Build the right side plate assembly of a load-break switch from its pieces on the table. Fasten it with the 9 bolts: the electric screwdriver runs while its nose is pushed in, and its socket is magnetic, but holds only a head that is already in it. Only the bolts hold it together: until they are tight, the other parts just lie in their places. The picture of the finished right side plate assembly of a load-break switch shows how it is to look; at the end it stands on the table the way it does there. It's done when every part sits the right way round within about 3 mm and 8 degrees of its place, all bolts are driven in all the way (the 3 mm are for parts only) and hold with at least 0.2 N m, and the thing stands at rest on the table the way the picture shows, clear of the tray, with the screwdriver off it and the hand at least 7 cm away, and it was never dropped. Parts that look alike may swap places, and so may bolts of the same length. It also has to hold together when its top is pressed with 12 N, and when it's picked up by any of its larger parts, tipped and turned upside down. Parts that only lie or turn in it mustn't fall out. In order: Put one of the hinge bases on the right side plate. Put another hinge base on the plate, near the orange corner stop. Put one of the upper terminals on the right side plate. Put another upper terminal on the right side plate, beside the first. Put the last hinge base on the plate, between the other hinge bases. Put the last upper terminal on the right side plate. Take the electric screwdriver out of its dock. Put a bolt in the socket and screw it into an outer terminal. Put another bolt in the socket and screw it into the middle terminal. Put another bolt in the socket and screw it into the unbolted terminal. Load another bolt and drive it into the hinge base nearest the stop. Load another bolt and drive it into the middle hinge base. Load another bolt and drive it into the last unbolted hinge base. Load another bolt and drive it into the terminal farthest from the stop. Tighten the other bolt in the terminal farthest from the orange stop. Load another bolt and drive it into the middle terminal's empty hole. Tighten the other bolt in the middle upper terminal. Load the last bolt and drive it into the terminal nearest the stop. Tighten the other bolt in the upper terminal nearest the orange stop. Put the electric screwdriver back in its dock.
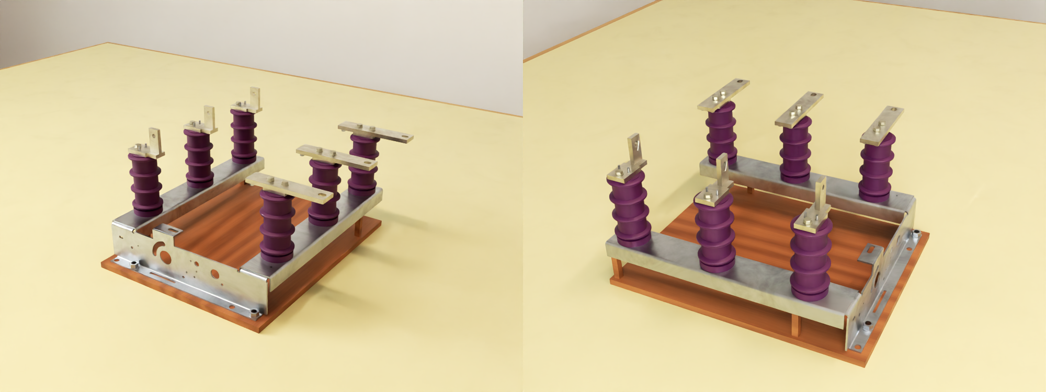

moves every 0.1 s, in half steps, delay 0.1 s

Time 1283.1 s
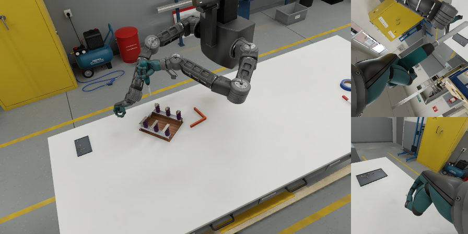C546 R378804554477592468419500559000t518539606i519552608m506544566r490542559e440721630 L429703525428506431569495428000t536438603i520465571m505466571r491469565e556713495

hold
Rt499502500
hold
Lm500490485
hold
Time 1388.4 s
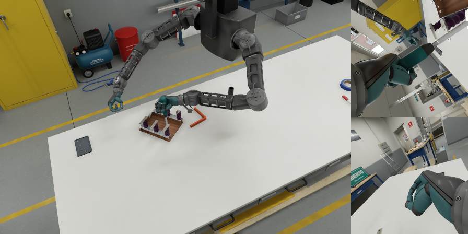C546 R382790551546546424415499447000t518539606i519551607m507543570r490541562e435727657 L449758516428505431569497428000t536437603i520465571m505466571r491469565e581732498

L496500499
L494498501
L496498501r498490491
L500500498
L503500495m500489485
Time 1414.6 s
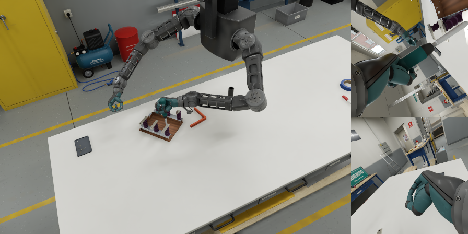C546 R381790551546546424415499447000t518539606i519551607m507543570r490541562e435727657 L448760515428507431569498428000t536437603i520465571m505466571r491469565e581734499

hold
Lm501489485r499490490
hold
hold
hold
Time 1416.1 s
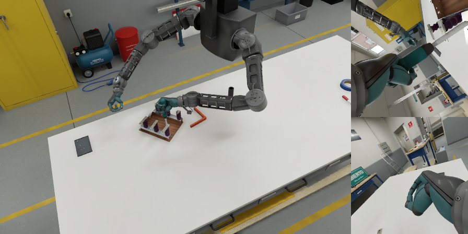C546 R381790551546546424415499447000t518539606i519551607m507543570r490541562e435727657 L448760515428507431569498428000t536437603i520465571m506466571r491469564e581734499

hold
Lm499489485r499489491
hold
hold
hold
hold
hold
Lm500489485
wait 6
L500502502
L500500502m501489485
L503498503
L503498503
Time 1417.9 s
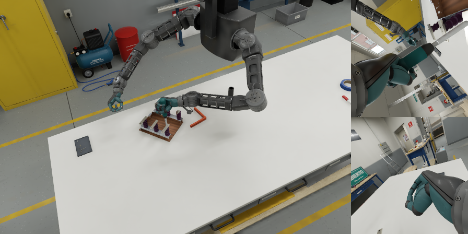C546 R381790551546546424415499447000t518539606i519551607m507543570r490541562e435727657 L448760515428506431569498428000t536437603i520465571m506466571r491469565e581733499

hold
L500498502
hold
L500496502m500489485
hold
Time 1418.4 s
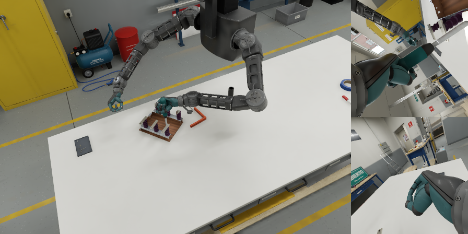C546 R382790551546546424415499447000t518539606i519551607m507543570r490541562e435727657 L448760515428505431569497428000t536437603i520465571m506466571r491469565e581734499

L500494500
hold
L500492498
L500494498
Lr499490490
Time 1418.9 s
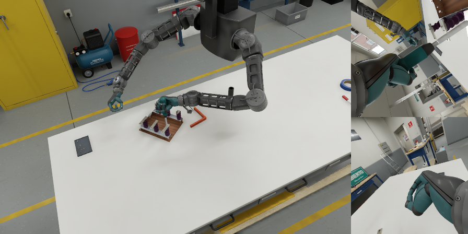C546 R382790551546546424415499447000t518539606i519551607m507543570r490541562e435727657 L448759516428505431569498428000t536437603i520465571m506466571r491469565e581733499

Lm499489485
hold
hold
hold
L500498500
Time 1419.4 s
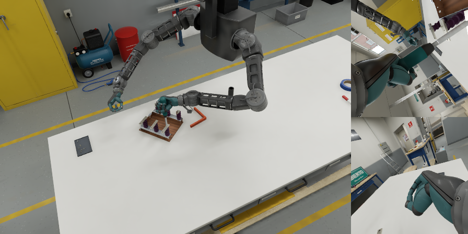C546 R382790551546546424415499447000t518539606i519551607m507543570r490541562e435727657 L448759516428505431569497428000t536437603i520465571m505466571r491469564e581733499

hold
hold
Lm500489485
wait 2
L500496498
L500492498500500500500r499489491
L500482498
L500472500500500500500
L498466500
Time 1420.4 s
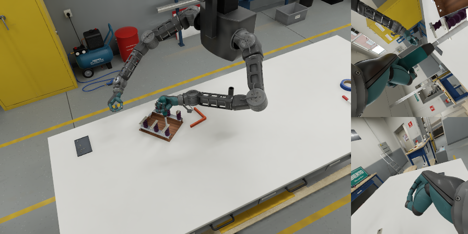C546 R382790552546546424415499447000t518539606i519551607m507543570r490541562e435727657 L448757515428504431569497428000t536437603i520465571m505466571r491469565e581732498

L498466500500500500500
L500472500
L500480500
L500490500
hold
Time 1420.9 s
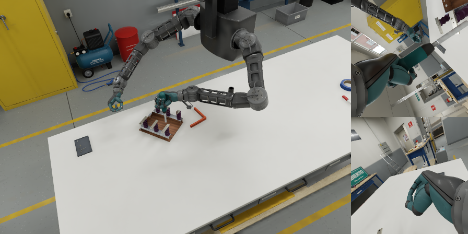C546 R382790551546546424415499447000t518539606i519551607m507543570r490541562e435727657 L448749515428504431569497428000t536437603i520465571m505466571r491469565e581729497

Lm501489485
hold
hold
hold
hold
Lm500489485
hold
hold
hold
hold
hold
Lm499489485
hold
hold
hold
hold
hold
hold
Lm500489485
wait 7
Lr500490490
hold
hold
hold
hold
hold
Lm501489485
Lr499489491
hold
hold
Lm500489485
hold
hold
hold
hold
Lm499489485
Lr498490491
hold
hold
hold
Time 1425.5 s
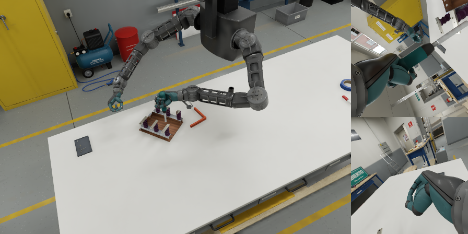C546 R382790551546546424415499447000t518539606i519551607m507543570r490541562e435727657 L448749515428504431569497428000t536437603i520465571m505466571r491469565e581729497

hold
hold
hold
Lr500489491
Lm500489485
hold
hold
hold
hold
hold
Lr499490490
hold
hold
hold
Lm501489485
hold
hold
hold
hold
Lm500489485
hold
Lr499489491
hold
hold
Lm499489485
hold
hold
hold
hold
hold
hold
hold
hold
Lm500489485
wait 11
Lm501489485
hold
hold
hold
hold
Lm500489485
hold
hold
hold
hold
Lm499489485
Lr498490490
hold
hold
hold
hold
Lr499489491
hold
Lr500489491
Lm500489485
hold
hold
hold
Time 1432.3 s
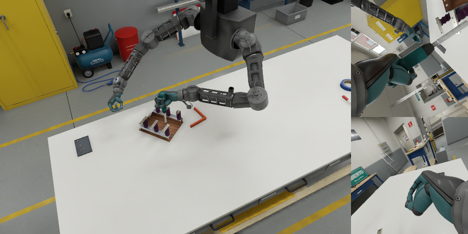C546 R382790551546546424415499447000t518539606i519551607m507543570r490541562e435727657 L448749515428504431569497428000t536437603i520465571m506466571r491469565e581729497

hold
hold
hold
Lm501489485
hold
hold
hold
hold
Lm500489485
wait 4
L500498498m499489485
L500486498
L500472500
L500450500e497468488
L500432500i501491485
L500412500r498490490
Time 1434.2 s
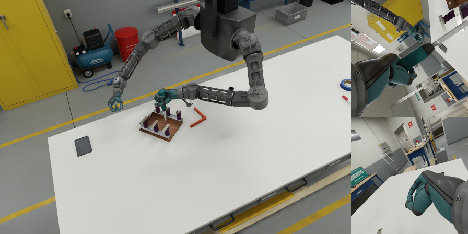C546 R382790552546546424415499447000t518539606i519551607m507543570r490541562e435727657 L448743516428504431569497428000t536437603i520465571m505466571r491469565e581725495

L500402502
L500396500e497440486
L500398498
L500408500
L500422500m500489486r500490491
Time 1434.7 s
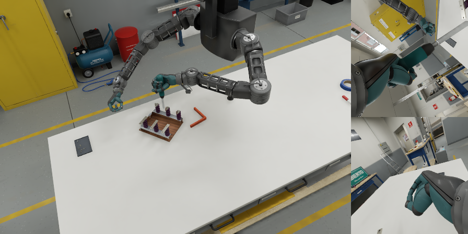C546 R382790551546546424415499447000t518539606i519551607m507543570r490541562e435727657 L448717515428504431569497428000t536437603i519465571m505466571r490469564e580711492

L500444500e497466497
L500464500
L500482500
Lm501489485
hold
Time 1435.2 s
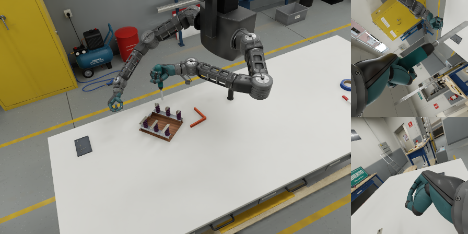C546 R382790551546546424415499447000t518539606i519551607m507543570r490541562e435727657 L448704516428504431569497428000t536437603i519465571m505466571r491469564e580704491

hold
Li502491485
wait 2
Lr499489491
Lm500489486
B500500502
B500500507
Lm499489485 B500500515
B500500524
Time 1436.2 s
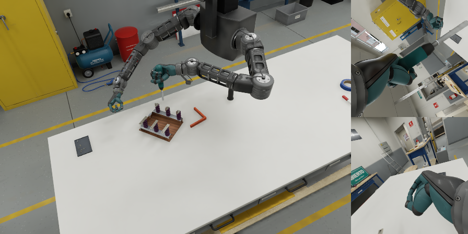C546 R383790549547546425416499446000t518539606i519551607m507543570r490541562e435727656 L450704514429504430570497429000t536437603i520465571m506466571r491469565e581704491

B500501533
B501501541
B501501549
B500501555
B500501561
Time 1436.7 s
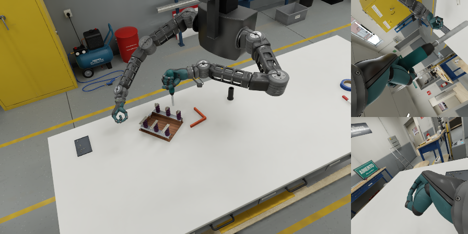C546 R396790524558546433425499434000t518539606i519551607m507543570r490541562e432727639 L468704499440503420580497440000t536437603i520465571m505466571r491469565e599704496

B500501567
Lm500489485 B501501572
B501501575
B500501578
B501501580
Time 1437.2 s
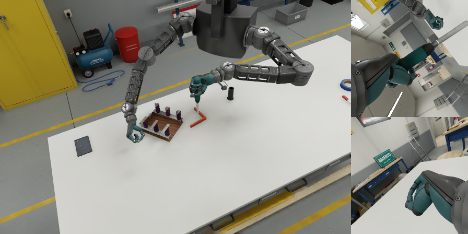C546 R430790485574546451445499417000t518539606i519551607m507543570r490541562e433727607 L505704481464503407593497463000t536437603i520465571m505466571r491469565e632704511

L500500500 B501501582
B501501582
B501501580
B501501578
B501501576
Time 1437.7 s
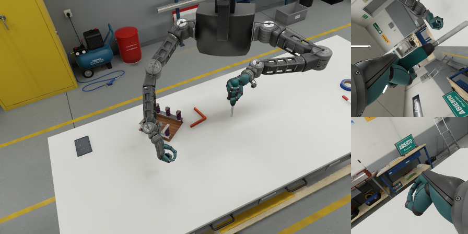C546 R480790453586546476473499404000t518539606i519551607m507543570r490541562e446727570 L553704472494504400600497493000t536437603i520465571m505466571r491469564e664704540

B501501573
B501500568
B501500562
B501501556
Lm501489486 B501501550
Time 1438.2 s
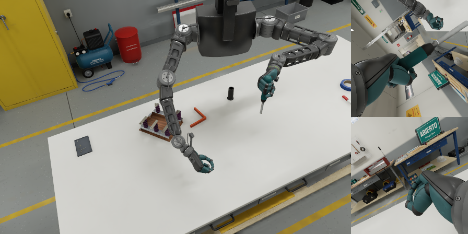C546 R527790439589546498499499400000t518539606i519551607m507543570r490541562e465727543 L593704476519504402598497519000t536437603i520465571m505466570r491469564e683704571

B501500542
B500500534
B500500526
B500500518
Lm500489486 B500500509
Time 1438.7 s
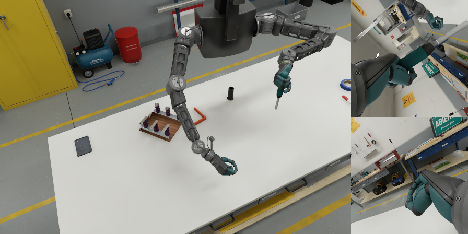C546 R553790437588546510512499401000t518539606i519551607m507543570r490541562e478727530 L613704483533504406594497533000t536437603i520465571m506466571r491469564e690704591

hold
hold
hold
Lm499489486
Lr498490490
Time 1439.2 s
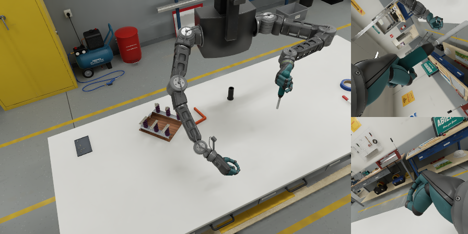C546 R554790437588546511513499401000t518539606i519551607m507543570r490541562e480727529 L614704483534504406594497534000t536437603i520465571m506466571r491469564e691704593

hold
hold
hold
Lr499490491
hold
hold
Lr500490491
Lm500489486
hold
hold
hold
hold
hold
hold
hold
hold
hold
Lm501489486
hold
hold
Lr499489491
Lm500489486
hold
hold
hold
hold
Lm499489486
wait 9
Lm500489486r498490491
hold
R497498495498502500500i500500499r500500501
R491492488496506501500t500498500i500504500m500500502r500500502
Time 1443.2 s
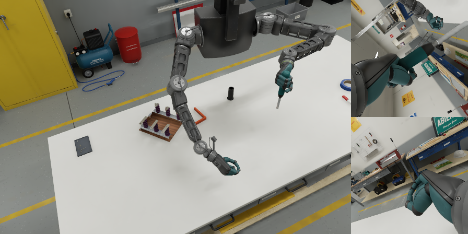C546 R554790437588546511513499401000t518539606i519551607m507543570r490541562e480727529 L614704483534504406594497534000t536437603i520465571m505466571r490469564e691704593

R482484476494512499500t499495501i499508501r500499504
R470476460489518499500t500494501i499508501m500500503 Lr499489491
R458470448487524499500t500496501
R447464443486528501500m499500502
R436462442486530501500 Lr500490491
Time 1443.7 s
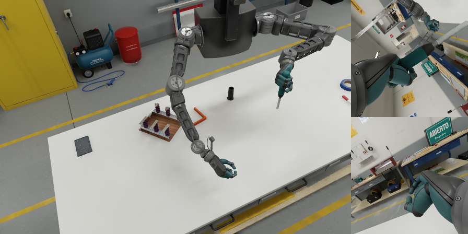C546 R548785428589546496500492400002t518534606i518559608m507543573r490540566e477728530 L614704483534504406594497534000t536437603i520465571m505466571r490469564e691704593

R428466443488532501500m500500501
R424468449488532503500
R421468454491530504500
R415470457493530504500
R414474461493530504500 Lm501489486
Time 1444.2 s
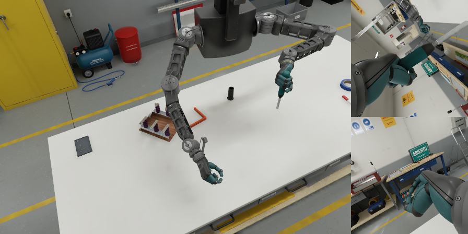C546 R528776413582546466472481406003t518534607i518560608m506543574r490540566e471729532 L614704483534504406594497534000t536437603i520465571m505466571r491469564e691704593

R409476467493528506500
R408476471495528505500
R407476473497528505500
R406480478499526504500
R405480482499526504500 Lm500489486
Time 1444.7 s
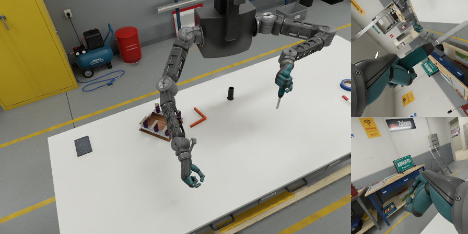C546 R502769403568548444449475418003t518534607i518560608m506543574r490540566e466734537 L614704483534504406594497534000t536437603i520465571m506466571r491469564e691704593

R402482487499526504500
R403484493499526504500
R403486497501526506500 Lm499489486
R403486501501526506500
R404484503501526504500e484502510 Lr499490491
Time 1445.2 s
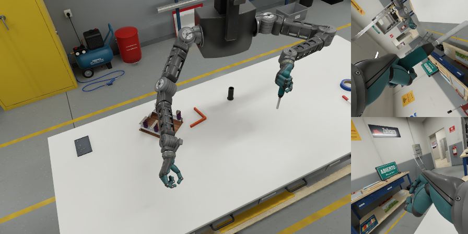C546 R475765400550551430432472432003t518534607i518560608m506543574r490540566e463737540 L614704483534504406594497534000t536437603i520465571m506466571r491469564e691704593

R405488507503524503500
R403486509503524503500
R405490515505524503500
R406492519505524503500
R404492521505522503500
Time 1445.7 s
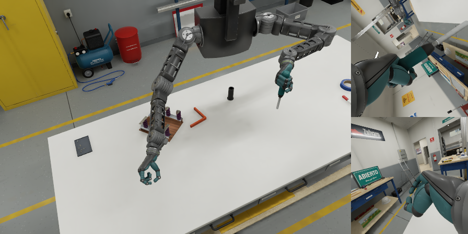C546 R448762402531554422420472448003t518534607i518560608m506543574r490540566e458737543 L614704483534504406594497534000t536437603i520465571m505466571r491469564e691704593

R403492526505522503500
R404492530507524502500
R405494532507522502500
R405494534507522502500e470486513 Lm500489486
R409494539507522502500
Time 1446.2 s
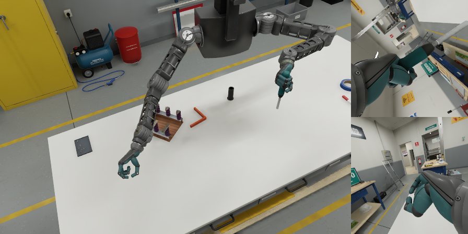C546 R421760410513559421411472464003t518534607i518560608m506543574r490540566e452736546 L614704483534504406594497534000t536437603i520465571m505466571r491469564e691704593

R410494543508522500500
R412496544508522500500
R413494546508522500500
R415496550508520500500
R416498554508520498500
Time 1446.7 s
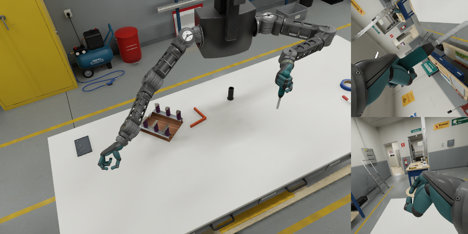C546 R395759422497565424405473481003t518534607i518560608m506543574r490540566e444733551 L614704483534504406594497534000t536437603i520465571m505466571r491469564e691704593

R419498557510522498500
R420498561510522498500e472482521
R421498563510520498500
R423500564510520498500 Lr498490491
R428500567509520496500
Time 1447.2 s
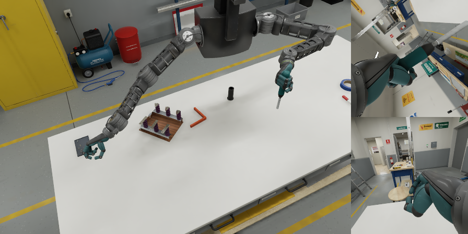C546 R372759438484571432403476498003t518534607i518560608m506543574r490540566e437729557 L614704483534504406594497533000t536437603i520465571m505466571r491469564e691704593

R430498569509520496500
R433498570509520496500
R436500574509520494500
R439502577511520493500 Lm501489486r499490491
R440500581511520493500e473476531
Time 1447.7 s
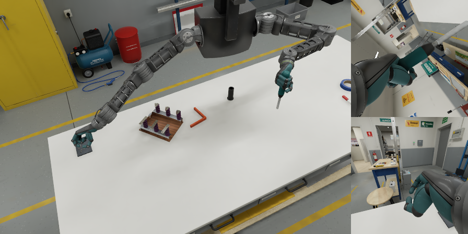C546 R353759458475577442403480515003t518534607i518560608m506543574r490540566e430725565 L614704483534504406594497533000t536437603i520465571m505466571r490469564e691704593

R440500583508520492500 Lr500489491
R443502586508518492500
R447502587510518491500
R452502590510520489500 Lm500489486
R456502589507520488500
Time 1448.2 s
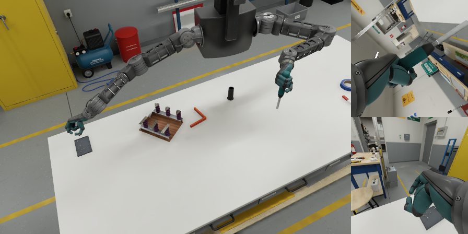C546 R337760482472584454406485530003t518534607i518560608m506543574r490540566e423719574 L614704483534504406594497533000t536437603i520465571m506466571r491469564e691704593

R462502588507518488500
R468500586507516488500e488492534
R471502583508516490500 Lm499489486
R472506579508516490500
R477504565506512490500
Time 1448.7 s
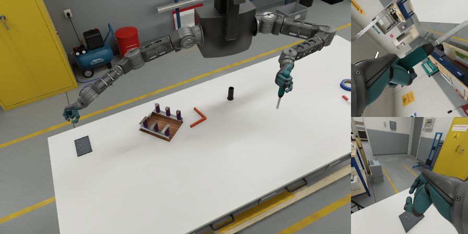C546 R327761507474590464411493545003t518534607i518560608m506543574r490540566e419715584 L614704483534504406594497533000t536437603i520465571m506466571r491469564e691704593

R484500545502508493500
R490500527503506497500 Lr499490491
R497500511
R500500502500502500500
hold
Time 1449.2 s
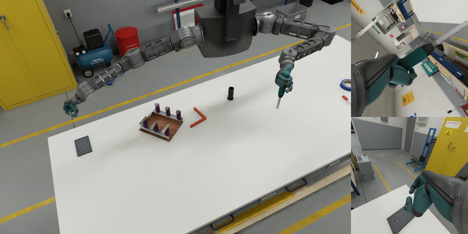C546 R323761518477592469414496552003t518534607i518560608m506543574r490540566e419716587 L614704483534504406594497534000t536437603i520465571m505466571r491469564e691704593

Li501491485
hold
hold
Lm500489486
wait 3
R500506500 L500504500
R500514500e498514500 L500512500e500516500
R500524500e498526500 L500522500
